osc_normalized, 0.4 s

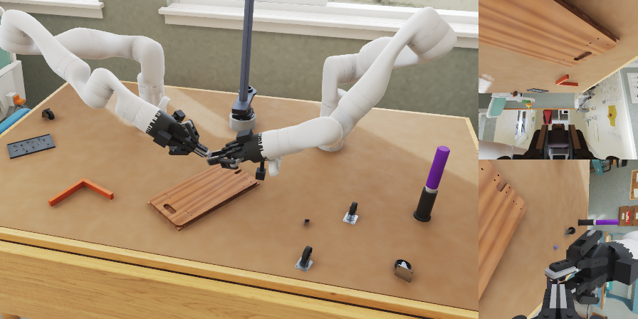R 471 -18 194, 0 87 -49, 0 49 87, 0. L 471 30 175, 1 -92 -39, 100 0 0, 22. Camera 1430 303 868, -80 -18 -57, -22 98 0

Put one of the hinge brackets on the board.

[0.000, -0.002, -0.003, 0.000, 0.000, 0.000, 1.00, 0.000, 0.000, 0.000, 0.000, 0.000, 0.000, 0.20]
